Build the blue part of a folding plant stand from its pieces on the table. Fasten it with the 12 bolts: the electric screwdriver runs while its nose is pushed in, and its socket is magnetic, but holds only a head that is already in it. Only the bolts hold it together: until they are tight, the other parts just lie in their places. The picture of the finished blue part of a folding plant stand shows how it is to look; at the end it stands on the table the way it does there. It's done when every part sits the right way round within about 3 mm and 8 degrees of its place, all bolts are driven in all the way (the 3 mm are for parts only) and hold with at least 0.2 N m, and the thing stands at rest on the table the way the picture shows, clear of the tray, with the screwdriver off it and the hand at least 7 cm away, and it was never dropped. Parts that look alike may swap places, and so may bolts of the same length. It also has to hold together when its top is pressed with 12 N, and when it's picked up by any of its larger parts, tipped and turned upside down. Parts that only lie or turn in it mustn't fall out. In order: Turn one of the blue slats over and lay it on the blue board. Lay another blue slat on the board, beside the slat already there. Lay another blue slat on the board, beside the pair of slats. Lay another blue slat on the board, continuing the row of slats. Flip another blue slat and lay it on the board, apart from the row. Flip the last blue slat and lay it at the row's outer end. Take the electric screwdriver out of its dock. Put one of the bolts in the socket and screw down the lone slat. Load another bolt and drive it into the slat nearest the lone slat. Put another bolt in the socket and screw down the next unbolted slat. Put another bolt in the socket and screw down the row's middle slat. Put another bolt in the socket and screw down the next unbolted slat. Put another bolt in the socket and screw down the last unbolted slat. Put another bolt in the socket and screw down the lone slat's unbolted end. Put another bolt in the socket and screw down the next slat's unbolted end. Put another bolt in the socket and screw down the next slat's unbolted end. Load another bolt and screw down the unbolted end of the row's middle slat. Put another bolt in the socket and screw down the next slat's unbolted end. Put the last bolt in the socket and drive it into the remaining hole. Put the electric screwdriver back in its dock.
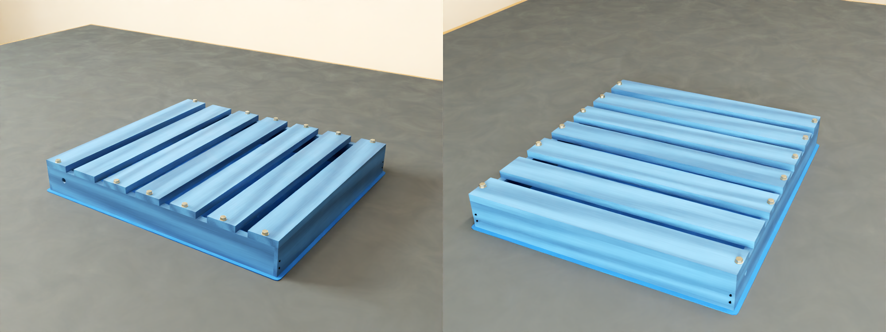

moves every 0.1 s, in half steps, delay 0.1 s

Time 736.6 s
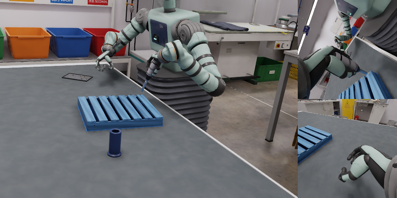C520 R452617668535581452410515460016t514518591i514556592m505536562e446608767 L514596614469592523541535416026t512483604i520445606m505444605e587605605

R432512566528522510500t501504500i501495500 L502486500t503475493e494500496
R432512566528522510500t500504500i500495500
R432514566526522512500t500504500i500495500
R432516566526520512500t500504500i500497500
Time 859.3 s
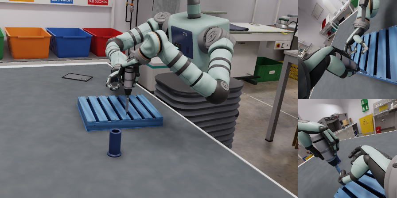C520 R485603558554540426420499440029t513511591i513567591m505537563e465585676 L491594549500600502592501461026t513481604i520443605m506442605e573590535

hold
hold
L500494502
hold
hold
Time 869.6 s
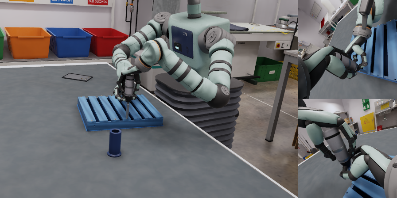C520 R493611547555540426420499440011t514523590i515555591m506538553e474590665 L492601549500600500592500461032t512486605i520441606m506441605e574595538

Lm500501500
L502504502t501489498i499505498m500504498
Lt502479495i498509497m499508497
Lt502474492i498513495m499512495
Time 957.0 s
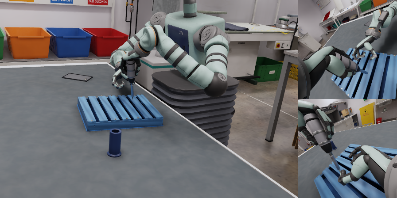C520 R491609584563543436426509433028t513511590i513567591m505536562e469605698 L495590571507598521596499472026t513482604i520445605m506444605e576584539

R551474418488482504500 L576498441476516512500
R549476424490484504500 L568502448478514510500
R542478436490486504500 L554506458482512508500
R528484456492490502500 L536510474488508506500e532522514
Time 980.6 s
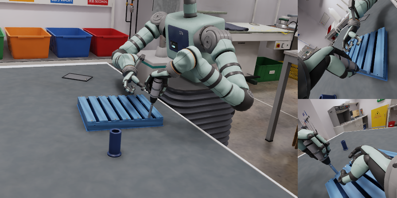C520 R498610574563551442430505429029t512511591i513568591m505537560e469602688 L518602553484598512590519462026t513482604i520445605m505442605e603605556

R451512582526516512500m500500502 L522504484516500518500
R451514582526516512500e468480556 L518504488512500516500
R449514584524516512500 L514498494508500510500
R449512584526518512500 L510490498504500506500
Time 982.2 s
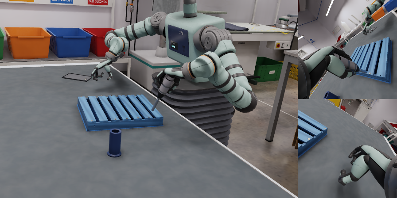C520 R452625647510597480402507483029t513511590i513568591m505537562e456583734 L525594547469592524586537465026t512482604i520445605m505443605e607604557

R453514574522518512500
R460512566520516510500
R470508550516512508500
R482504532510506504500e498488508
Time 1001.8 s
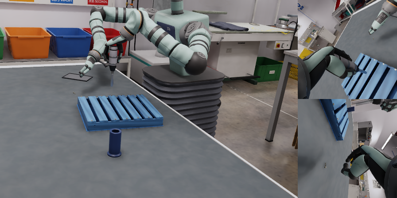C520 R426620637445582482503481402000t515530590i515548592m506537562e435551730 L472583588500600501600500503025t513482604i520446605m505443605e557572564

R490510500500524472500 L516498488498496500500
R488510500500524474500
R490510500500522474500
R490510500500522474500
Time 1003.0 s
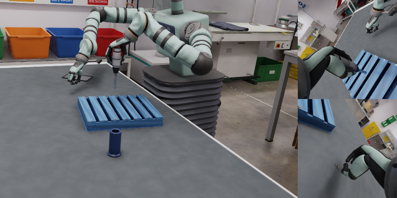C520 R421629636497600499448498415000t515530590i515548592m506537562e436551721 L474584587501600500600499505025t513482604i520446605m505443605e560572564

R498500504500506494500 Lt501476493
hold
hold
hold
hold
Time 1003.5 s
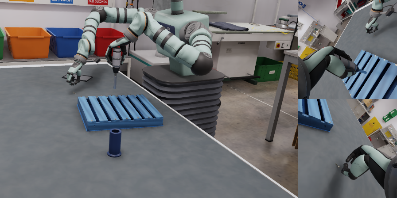C520 R421629636500600499445500416000t515530590i515548592m506537562e436551721 L474584587501600500600499505025t513482604i520446605m505443605e560572564

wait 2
R502498502
R502502502
R502510500
R504520498498500500500
R506530498498502500500
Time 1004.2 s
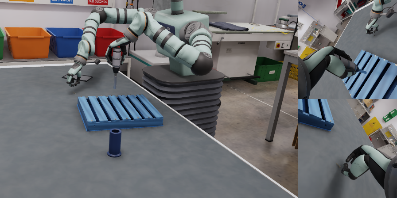C520 R421633635500600499445499416000t515530590i515548592m506537562e437554720 L474584587500600500600499505025t513482604i520446605m505443605e560572564

R504534498
R502530500
R504520502
R502512502e504508492
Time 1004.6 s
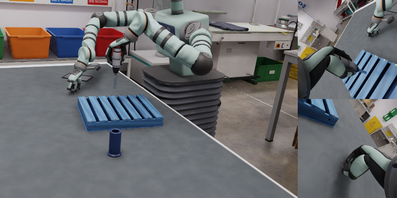C520 R421640634500600499445499417000t515530590i515548592m506537562e437559719 L474584587501600500600499505025t513482604i520446605m505443605e560572564

R502506502
R502502504
R502500504
hold
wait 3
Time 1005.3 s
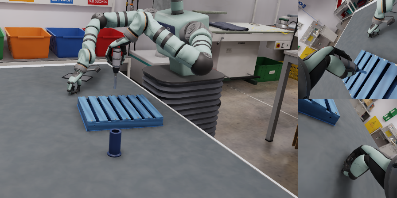C520 R421641634500600498445499417000t515530590i515548591m506537562e438559718 L474584587500600500600500505025t513482604i520446605m505443605e560572564

hold
R502500504i500500501
Rt500505501i500496501
Rt500505500 Lm500513495
R502502504i501495500
Rt500500499i500499500
Rt500501499i500498499m500500499
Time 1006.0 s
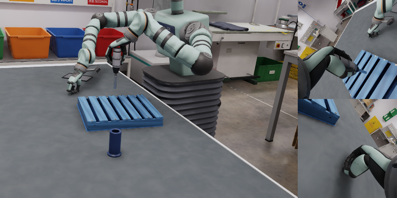C520 R421641634500600498445499417000t515534590i516546592m506537562e438560718 L474584587500600500600500505025t513482604i520446605m506443605e560572564

Rm500500497
hold
Rm500500497 Lm499513495
hold
Rm500500498
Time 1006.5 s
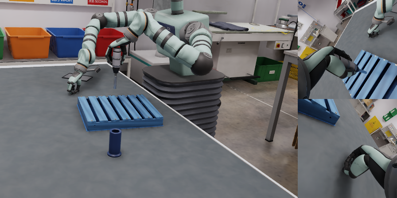C520 R421641634500600498445499417000t515534590i516546591m506537558e438560718 L474584587500600500600500505025t513482604i520446605m506443605e560572564

hold
R502496504 L494494506500500498500
R504492504 L486494512502500496500i498509497
R504482504500498500500 L476496520502500494500
R504474504498496502500 L468498528504502494500
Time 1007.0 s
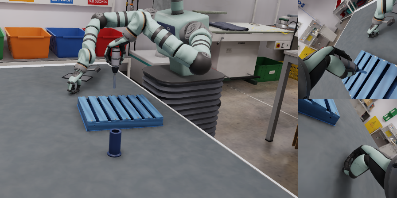C520 R421640634500600499445499417000t515534590i516545591m506537557e437558718 L472584588503600501600497505025t513482604i520446605m506443606e555571564

R506474502498492508500 L458498536506502492500e434504514
R512476502500486512500 L452498538506500490500
R516482504500478516500 L450500538506500490500
R518486504498472520500 L450500538506502490500
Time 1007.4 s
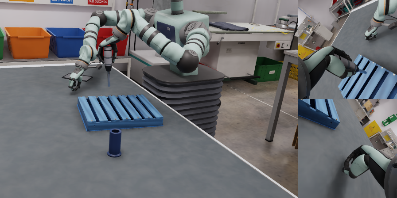C520 R423635634493600498453495412000t515534590i516545591m506537557e437556721 L462584595510599506599489504025t512482604i520446605m506443606e541570567

R520488504498472522500 L450498538506502490500
R522488504498472522500 L450498538506500490500
R522490504498470522500 L452500540506500490500
R520490504500470522500 L452502540506500490500e436500540
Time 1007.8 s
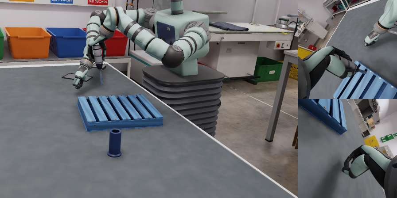C520 R426633634477597493475487404000t515534590i516545591m506537557e436557724 L451585603519598511598480502025t512482604i520446605m506443606e527567573

R522490502500472522500 L452502538506500490500
R522490502498472522500 L452500538506502490500
R520490504498470522500 L452500538506502490500
R520490504498470522500 L452500538506500490500
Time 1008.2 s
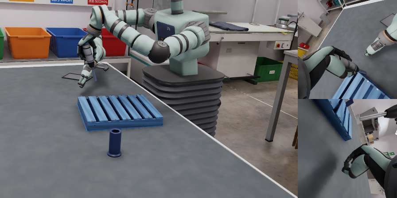C520 R430631634463592485499484401000t515534590i516545591m506537557e435557727 L440586611528595515596471500025t512482604i520446605m506443606e513565582

R520490504498472522500e498498506 L452500540506500490500
R520490504498472522500 L452500540506500492500
R520490504500470522500 L454502536506500492500
R520490504500470522500 L458504534506500492500
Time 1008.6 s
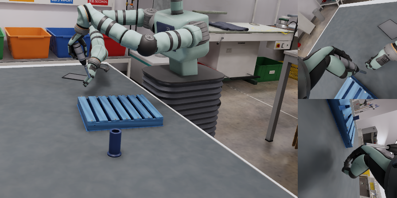C520 R433629635452584475524485404000t515534590i516545591m506537557e435556729 L429587620537591520593463498025t512482604i520446605m506442606e502561595

R520490504498472522500 L470510530504500494500
R520490502498472520500 L484516526502500496500
R518490502498474520500 L498518518502500498500
R516492502498478518500 L508520510
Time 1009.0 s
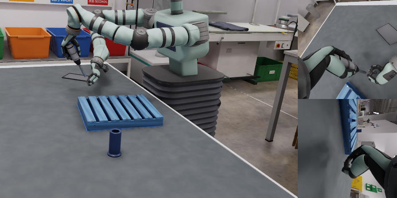C520 R437627635446575462547490412000t515534590i516545591m506537557e434556731 L422591626542588523591458497025t512482604i520446605m506442606e497561603

R512494502500484512500 L510516506
R508494500500490508500t501502499 L508508502m499514494
L506502500
R504496502500498500500
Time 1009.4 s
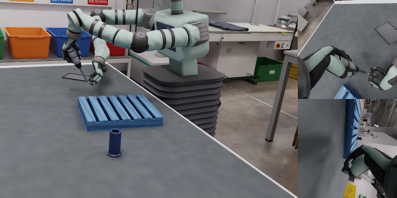C520 R439626635444570456557494418000t515534590i516545591m506537557e434556732 L424595627542588523591458497025t512482604i520446605m505442606e498563602

hold
R502496500
hold
hold
hold
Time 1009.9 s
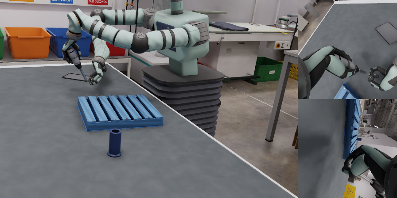C520 R439626635444570456557494418000t515534590i516545591m506537557e434556732 L424595627542588523591458497025t512482604i520446605m505443606e498563602

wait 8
R502496500i500498499 L504494502496492498500
R502494500 L506494502492484496500
R500494500 L506494502488478494500
R500494500 L504494502486472494500
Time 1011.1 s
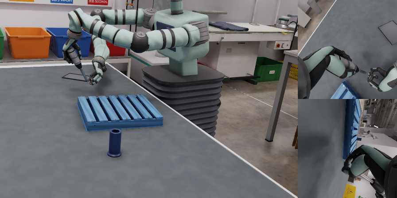C520 R439626634444570456557494418000t515534590i516545591m506537557e434556732 L424595627542588523589455509025t512482604i520446605m505443606e498562602

L504494502486468492500
L506494502486468492500
L506494502488474494500
L504494502490482496500
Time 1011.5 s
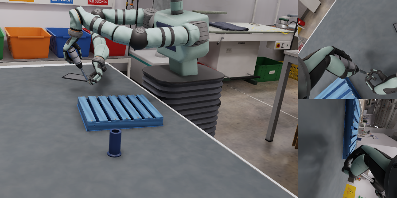C520 R438626634444570456557494418000t515534590i516545591m506537557e434555732 L424595628541588523582453533025t512482604i520446605m505443606e496559604

L504494502494490498500
hold
hold
Rt500501500
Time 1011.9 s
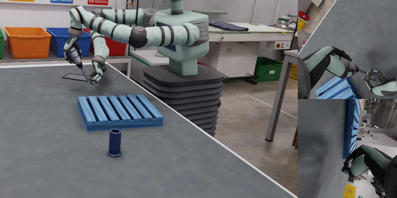C520 R438626634444570456557494418000t515534590i516545591m506537557e434555732 L424595628541588523580453538025t512482604i520446605m505443606e496558604

hold
hold
Rt500502499
hold
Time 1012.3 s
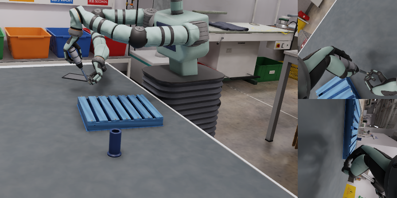C520 R438626634444570456557494418000t515534590i516545591m506537557e434555732 L424595628541588523580453538025t512482604i520446605m505443606e496558604

hold
hold
hold
Lt501477493
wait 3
R502494500
R500490496502500498500
R498488494
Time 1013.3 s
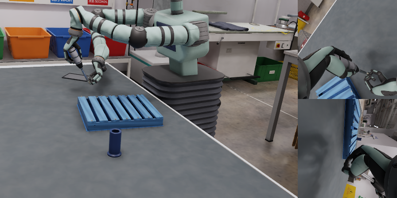C520 R438625634445571456557494418000t515534590i516545591m506537557e434554731 L424595628541588523580453538025t512482604i520446605m505443606e496558604

R496488494502500498500
R498488496502500498500
R500490498
R502492498
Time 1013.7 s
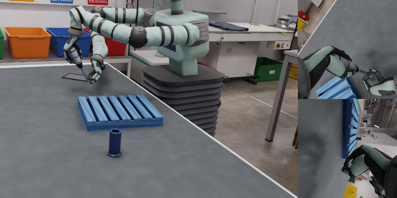C520 R437623633446572457557494418000t515534590i516545591m506537557e435552730 L424595628541588523580453538025t512482604i520446605m505443606e496558604

R502494500
hold
hold
hold
hold
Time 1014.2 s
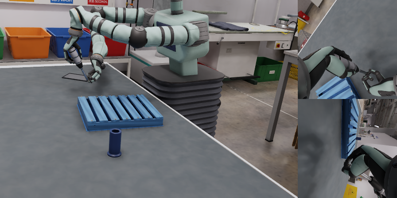C520 R437623633446572457557494418000t515534590i516545591m506537557e435551730 L424595628541588523580453538025t512482604i520446605m505443606e496558604

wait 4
R502496500
R498492498
R498490498 Lt500477493
hold
hold
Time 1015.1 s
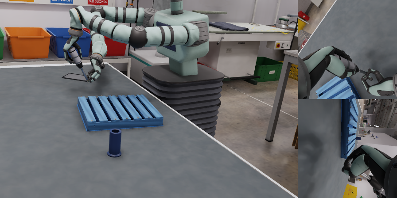C520 R437622633446572457557494418000t515534590i516545592m506537557e435550729 L424595628541588523580453538025t512482604i520446605m505442606e496558604

R504500502 Lt501477493
R508504504
R510508504
R508510504 Lt502477493
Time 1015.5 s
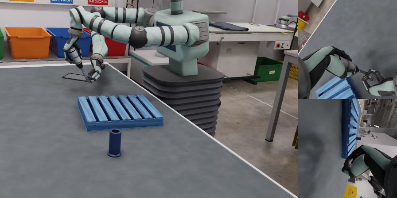C520 R437624633446572457557494418000t515534590i516545592m506537557e435552730 L424595628541588523580453538025t511482604i520446605m505442606e496558604

R508508504
R508504504
R506502506
R506498506
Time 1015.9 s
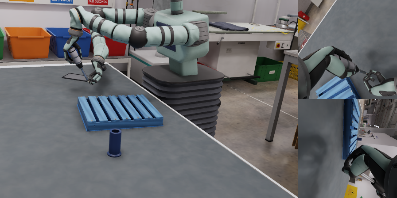C520 R439625634446572457557494418000t515535590i516544591m506537557e434554730 L424595628541588523580453538025t512482604i520446605m505442606e496558604

hold
hold
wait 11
Lt503477493
hold
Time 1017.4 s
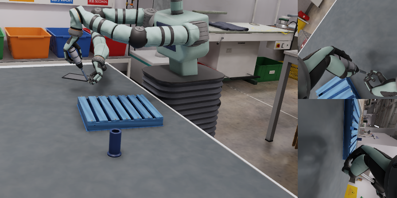C520 R439625634446572457557494418000t515535590i516544591m506537557e434554731 L424595628541588523580453538025t512482604i520446605m505442606e496558604

Li499508497
hold
Lt501477493
hold
hold
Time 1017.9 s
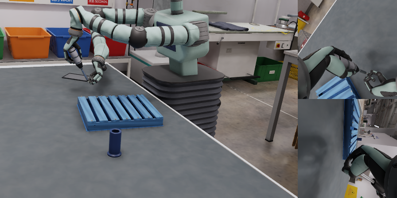C520 R439625634446572457557494418000t515535590i516544591m506537557e434554731 L424595628541588523580453538025t513481604i520446605m505442606e496558604

hold
hold
R502498502
R504500502 L504492500
R508502502500502498500 L506488496500502500500
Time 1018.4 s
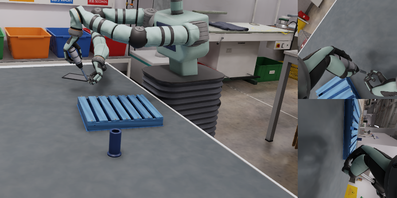C520 R439626634446572457557494418000t515535590i516544591m506537557e434554731 L424595628541588523580453538025t513481604i520446605m505442606e496558604

R514502502500504492500t499494503i499506501m500500501 L518484488500508504500
R518500502498506486500t498484502i498516501m500500502 L536484476500512506500
R520494500496510480500t498479501i498519500m499501503 L556486464502518508500
R522488498496512474500t498483500i498517500m499500504e500504502 L574488457502526510500
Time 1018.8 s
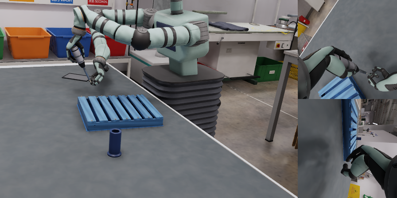C520 R442627635452577459552487415013t513522592i514558592m506537559e434556732 L431592623539590519585457530025t513481604i520446605m505442606e502560594

R524484498496514470500t499489500i499510499 L586490451502530512500
R524482498496514468500t499495499 L590490449502530512500e581536427
R524484498496514468500t501498499 L590490451502530510500i499508498m500515493
R524482498494516470500t500499499 L588492451502530510500
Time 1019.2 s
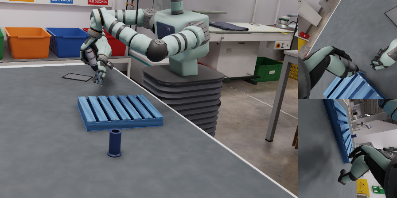C520 R448624634467586461537474411028t513512591i513567591m505537562e434557733 L450591611533594512594466509025t513481604i520446605m505442605e521567577

R522482498494516470500 L586490455502530510500
R522482498494514468500 L586490461502532510500
R522482500494514468500 L584490467502532512500e586528473
R522484500496514468500 L580490477502532512500
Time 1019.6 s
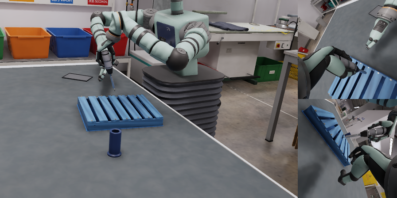C520 R453621634484590461519464409028t513511591i513567591m505537562e434560736 L469590602525597506596476486025t513482604i521447605m506443605e542572567

R522484500496514468500 L578492487502534512500
R522484500494514470500 L576494491502534512500
R524484498494514470500 L574494493502534512500
R526486492494516468500 L574492495502534514500e572528503
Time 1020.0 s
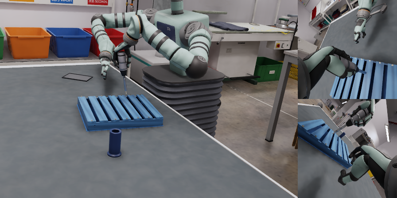C520 R459618633502591459499459409028t512511591i513568591m505537562e435565738 L485589599515599502592487462024t513481604i521447605m506442605e560577565

R530486486494516468500 L574492495502534514500
R534484482494514468500 L572494495502534512500i498506498
R534484478494514470500 L566492494500532510500
R536484474494514470500e510532478 L558492494500526510500
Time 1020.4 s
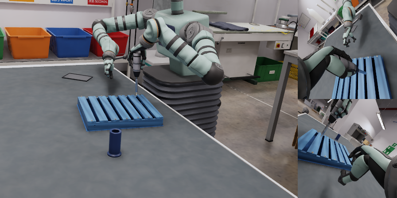C520 R467615628519587454478458412028t512511591i513568591m505537562e436573736 L501589597504600500580497440024t512481604i520447605m506443605e576582567

R536484474494514468500 L542494496502518506500
R536484476496516468500 L526494500500512502500
R536484476494516470500 L512494502500506500500
R536486474494514470500
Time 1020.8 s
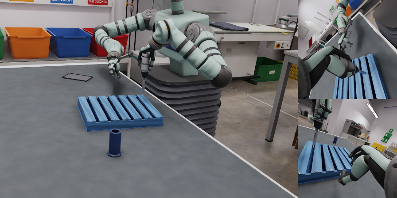C520 R475612622534579448458463417028t512511591i513568591m505537562e440582731 L507588596500600501574500433024t512481604i520447605m506443605e582584569

R536486474494514468500
R538484476494516468500
R538484476494516470500
R536486474494514470500
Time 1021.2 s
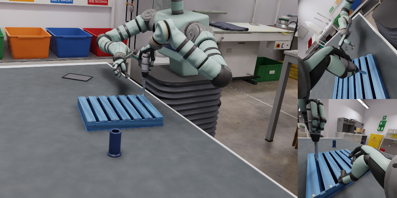C520 R484609615545567441441473424028t512511591i513568591m505537562e446593725 L507588596501600501574500433024t512481604i520447605m506443605e582584569

R536486474494514468500
R538486476494516468500e544544472
R540486476494516468500
R538486476494516470500
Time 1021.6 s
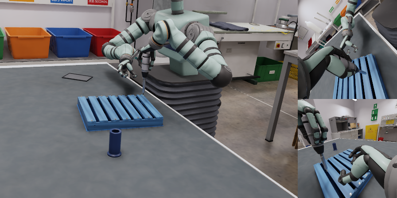C520 R492606609553552433428487432028t512511591i513568591m505537562e456603719 L507588596501600501574500433024t512481604i520447605m506443605e582584569

R534488478496514474500
R528490482496510478500
R520492488496508484500
R514492496498506490500
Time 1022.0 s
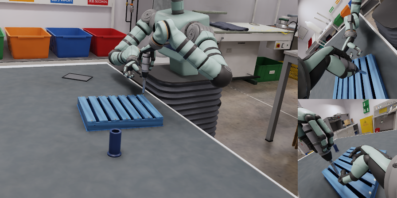C520 R499604604556541428421499439028t512511591i513568591m505537562e466610715 L507588596501600501574500433024t512481604i520447605m506443605e582584569

Lt502477492
hold
R500498502
Lt502477493
hold
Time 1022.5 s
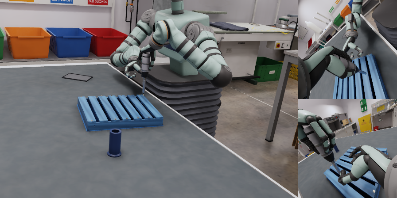C520 R499604604555540427420500440028t512511591i513568591m505537562e467611714 L507588596501600501574500433024t512481604i520447605m506442605e582584569

B500506500
B501519500
R506498498500500500500 B502534500
B502546500
